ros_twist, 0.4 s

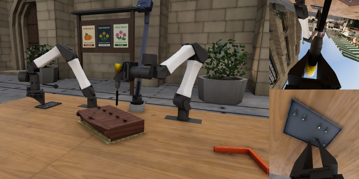R 171 -616 23, 1 -2 -100, 76 65 -1, 21. L 215 -32 230, -12 -99 4, 99 -11 4, 29. Camera 1119 433 368, -91 -37 -19, -38 93 1

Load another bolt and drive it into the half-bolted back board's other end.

right_twist: {linear: {x: -0.016, y: 0.008, z: 0.018}, angular: {x: -0.05, y: 0.02, z: 1.22}}
right_gripper: {position: 0.015}
left_twist: {linear: {x: 0.000, y: 0.000, z: 0.000}, angular: {x: 0.00, y: 0.00, z: 0.00}}
left_gripper: {position: 0.024}
